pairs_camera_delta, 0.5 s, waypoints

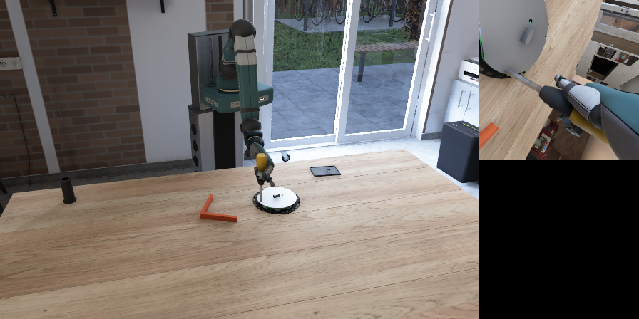R 50 74 1358, -46 74 -50, 88 30 -36, 0, tips 64 96 79, 21 38 80, 5 35 75. Base. Camera 803, -1 -89 -45

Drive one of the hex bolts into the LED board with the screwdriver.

position x=-5 y=+7 z=+2 rotation rx=-0.9 ry=-0.2 rz=+0.5 thumb thumb_x=+0 thumb_y=-1 thumb_z=+1 index index_x=+1 index_y=+0 index_z=-9 middle middle_x=+1 middle_y=+3 middle_z=-10
